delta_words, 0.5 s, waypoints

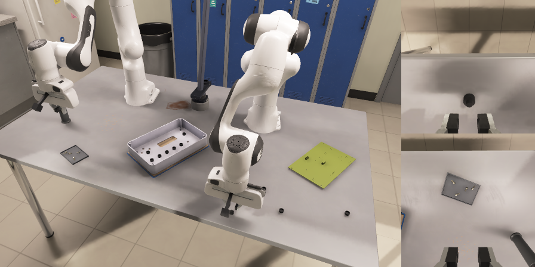R -589 661 1067, 1 100 0, -93 0 37, 22. L 108 838 708, 0 100 0, -93 0 37, 20. Camera 880, 0 59 81, 100 1 0

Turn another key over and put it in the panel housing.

R right 0 L left 1 down 22 tipaway 0
